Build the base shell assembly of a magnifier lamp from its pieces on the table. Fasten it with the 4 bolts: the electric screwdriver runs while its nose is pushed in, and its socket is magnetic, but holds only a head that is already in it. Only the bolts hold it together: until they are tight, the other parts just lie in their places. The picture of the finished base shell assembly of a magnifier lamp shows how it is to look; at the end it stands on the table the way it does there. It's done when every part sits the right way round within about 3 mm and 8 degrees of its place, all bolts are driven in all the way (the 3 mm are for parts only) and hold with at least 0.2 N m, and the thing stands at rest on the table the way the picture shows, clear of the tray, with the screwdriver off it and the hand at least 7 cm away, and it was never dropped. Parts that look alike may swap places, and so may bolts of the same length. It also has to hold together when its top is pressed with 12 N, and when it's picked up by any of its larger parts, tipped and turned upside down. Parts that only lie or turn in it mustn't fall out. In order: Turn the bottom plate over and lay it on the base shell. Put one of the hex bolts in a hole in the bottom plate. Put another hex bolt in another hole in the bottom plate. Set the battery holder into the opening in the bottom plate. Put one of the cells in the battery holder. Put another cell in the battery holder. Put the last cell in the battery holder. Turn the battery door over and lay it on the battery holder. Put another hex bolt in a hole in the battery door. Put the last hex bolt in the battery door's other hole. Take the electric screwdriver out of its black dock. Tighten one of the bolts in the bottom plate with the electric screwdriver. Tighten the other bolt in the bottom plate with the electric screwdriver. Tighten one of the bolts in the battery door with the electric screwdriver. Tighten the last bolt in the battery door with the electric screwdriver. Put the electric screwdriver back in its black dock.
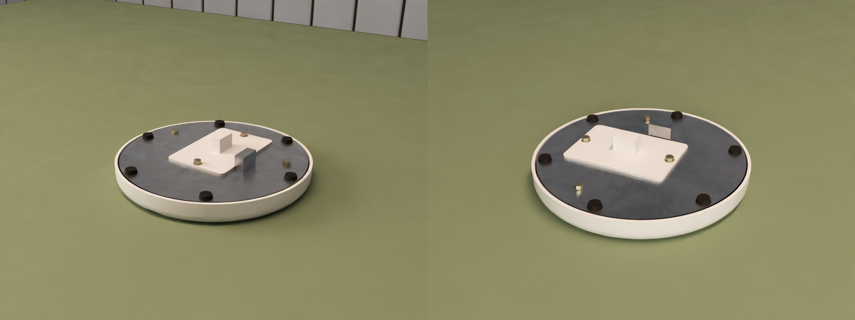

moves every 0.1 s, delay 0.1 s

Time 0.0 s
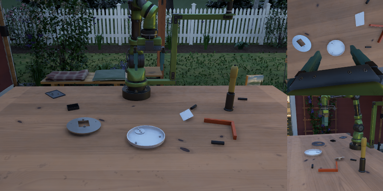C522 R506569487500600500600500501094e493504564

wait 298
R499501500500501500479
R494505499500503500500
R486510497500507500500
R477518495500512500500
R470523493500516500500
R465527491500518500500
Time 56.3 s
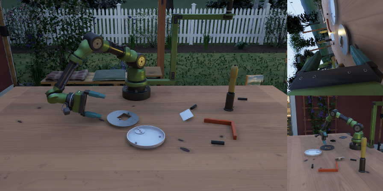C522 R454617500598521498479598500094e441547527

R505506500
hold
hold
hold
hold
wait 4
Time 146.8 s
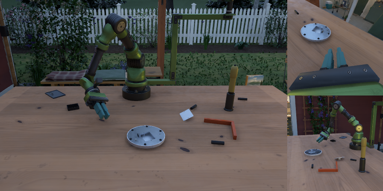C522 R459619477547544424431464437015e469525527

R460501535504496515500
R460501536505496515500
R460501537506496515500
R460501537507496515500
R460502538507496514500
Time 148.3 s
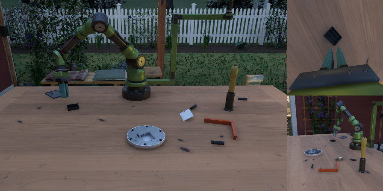C522 R394622542512592463483465408015e449527540

R465504544513496506500
R466504544513495505500
R468503543514495505500
R471502539513496505500
R475503534511497503500
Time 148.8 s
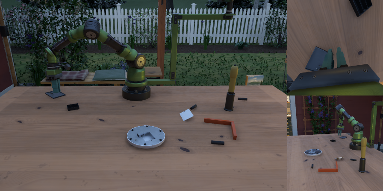C522 R376624565504599487494487401015e438535543

R482509525508498502500
R489515516505498502500
R495515508e493512497
R498511503501500501500
R500506500
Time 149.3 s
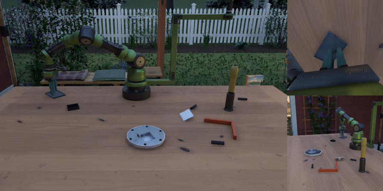C522 R368628577500600499498499400015e431542544

hold
hold
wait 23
R500501500
R500503500
R500505501500499500500
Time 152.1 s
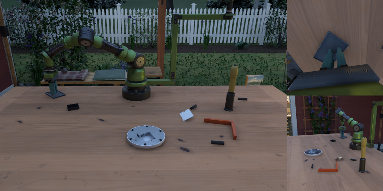C522 R367630577500600500498500400015e431543543

R500506501
R500505500
R500504500
R500504500
R500505500
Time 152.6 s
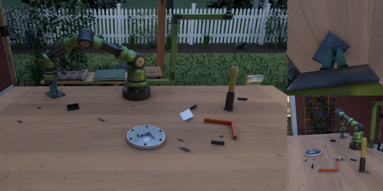C522 R367633577500600500499500400015e430545544

R500505500
R500500500
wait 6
R500500500500500500497
R500500500500500500508
hold
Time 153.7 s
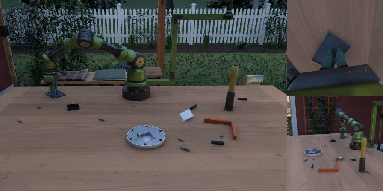C522 R367634577500600500499500400015e430545544

hold
R500500500500500500497
hold
hold
R500500500500500500497
hold
